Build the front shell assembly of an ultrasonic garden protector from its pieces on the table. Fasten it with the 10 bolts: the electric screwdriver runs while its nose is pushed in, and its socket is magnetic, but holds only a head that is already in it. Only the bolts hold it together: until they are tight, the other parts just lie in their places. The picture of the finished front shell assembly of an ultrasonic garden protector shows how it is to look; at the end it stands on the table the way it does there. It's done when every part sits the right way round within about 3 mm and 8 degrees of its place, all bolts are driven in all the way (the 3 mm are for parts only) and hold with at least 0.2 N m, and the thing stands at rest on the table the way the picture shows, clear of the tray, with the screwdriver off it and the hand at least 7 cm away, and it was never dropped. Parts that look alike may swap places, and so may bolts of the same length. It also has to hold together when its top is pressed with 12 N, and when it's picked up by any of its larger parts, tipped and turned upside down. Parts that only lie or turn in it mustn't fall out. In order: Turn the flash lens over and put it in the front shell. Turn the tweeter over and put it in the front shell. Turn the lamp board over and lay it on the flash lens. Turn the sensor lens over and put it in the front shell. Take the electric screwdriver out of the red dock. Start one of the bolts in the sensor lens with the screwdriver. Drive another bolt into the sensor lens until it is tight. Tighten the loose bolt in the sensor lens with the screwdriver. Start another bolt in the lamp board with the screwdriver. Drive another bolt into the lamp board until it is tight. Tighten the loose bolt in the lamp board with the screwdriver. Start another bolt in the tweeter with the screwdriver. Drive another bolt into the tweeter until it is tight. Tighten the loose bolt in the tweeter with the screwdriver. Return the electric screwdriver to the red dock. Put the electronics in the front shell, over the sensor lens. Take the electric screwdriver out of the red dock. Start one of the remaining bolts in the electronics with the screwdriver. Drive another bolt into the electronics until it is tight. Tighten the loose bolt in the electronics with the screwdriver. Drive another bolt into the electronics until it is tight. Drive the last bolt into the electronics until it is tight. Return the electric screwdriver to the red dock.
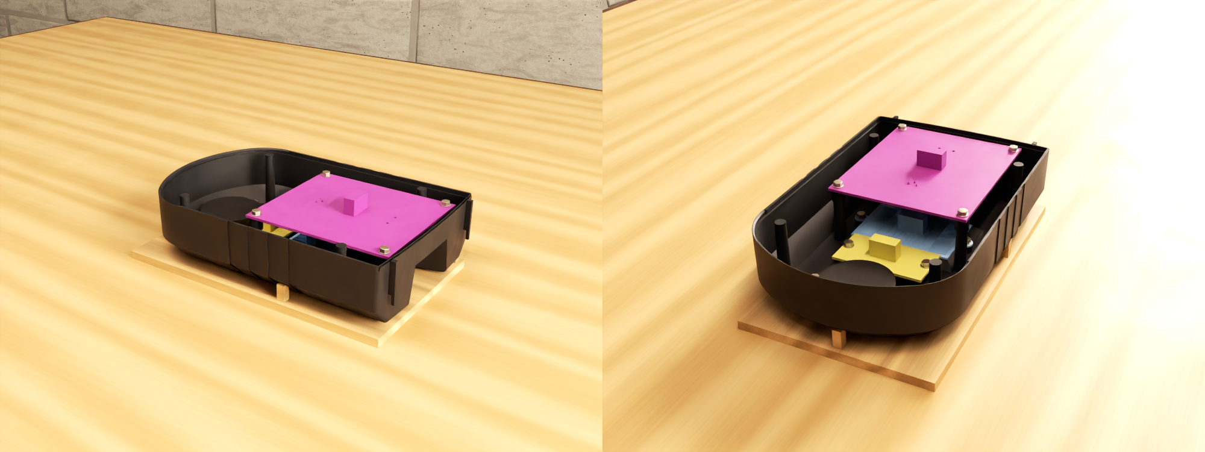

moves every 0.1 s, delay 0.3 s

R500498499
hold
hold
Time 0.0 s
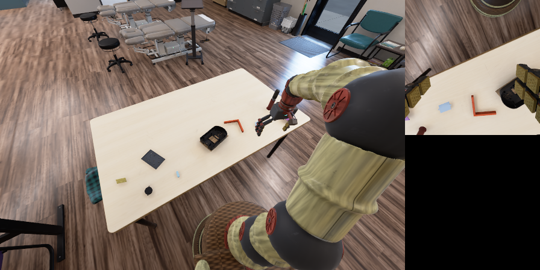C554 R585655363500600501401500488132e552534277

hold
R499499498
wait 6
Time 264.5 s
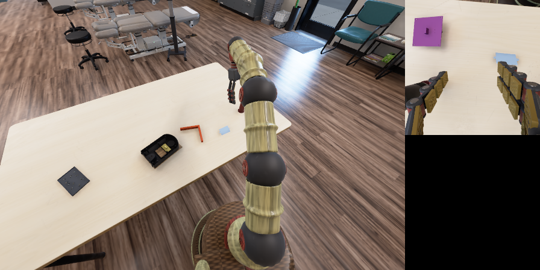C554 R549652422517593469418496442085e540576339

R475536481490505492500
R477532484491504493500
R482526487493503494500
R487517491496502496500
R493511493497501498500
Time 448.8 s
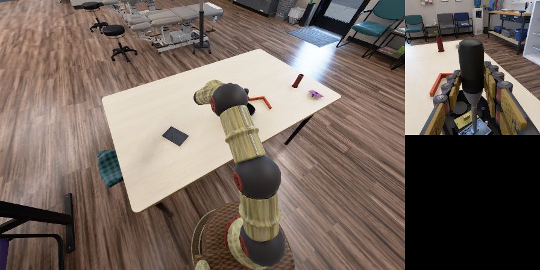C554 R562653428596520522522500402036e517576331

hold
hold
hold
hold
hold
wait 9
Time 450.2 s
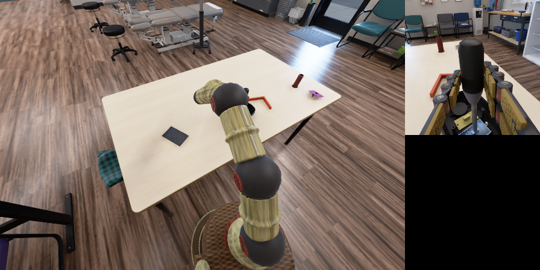C554 R562652428596520522522500402036e517576331

hold
hold
hold
hold
hold
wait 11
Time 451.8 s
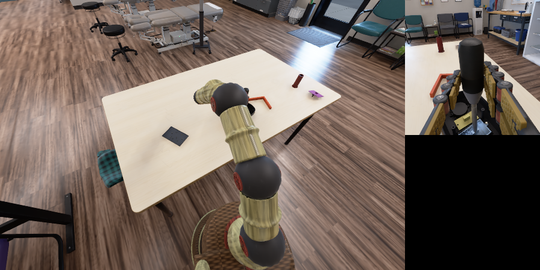C554 R562652428596520522522500402036e517576331

hold
hold
hold
hold
hold
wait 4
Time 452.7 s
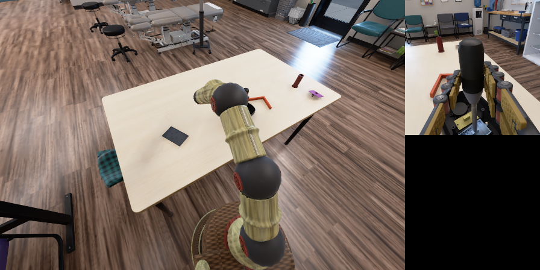C554 R562652428596520522522500402036e517576331

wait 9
R500497500
R498497502
R494498506
R491498510
R490499512
R492500510
R495502507
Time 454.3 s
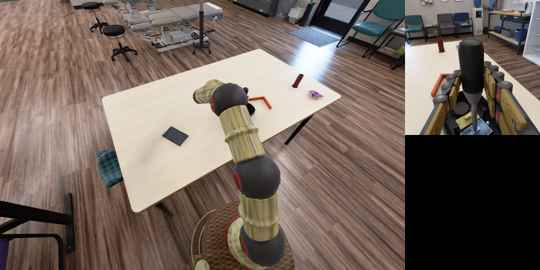C554 R560652429596520522522500402036e517577332

R497504503
R499505501
R500505499
R501501499
hold
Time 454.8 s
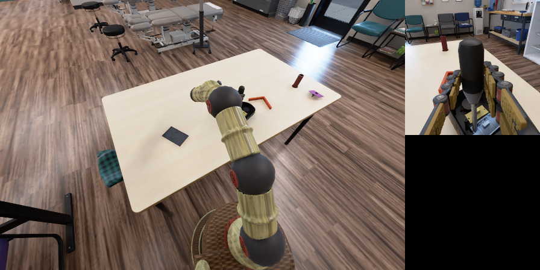C554 R556653434596520521522500402036e515582335

hold
hold
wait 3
R501498499
hold
hold
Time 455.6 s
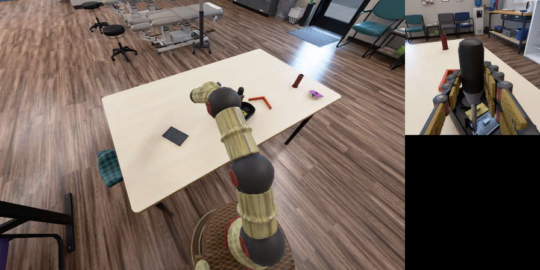C554 R556655434596520522522500402036e514583335

hold
hold
hold
hold
hold
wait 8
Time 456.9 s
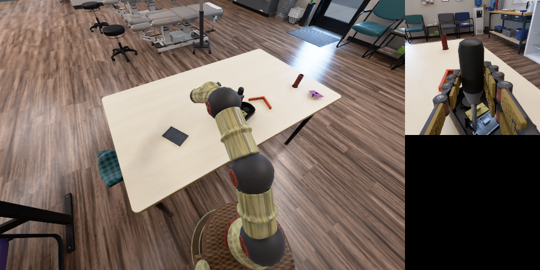C554 R556655434596520522522500402036e514583335

hold
hold
hold
hold
hold
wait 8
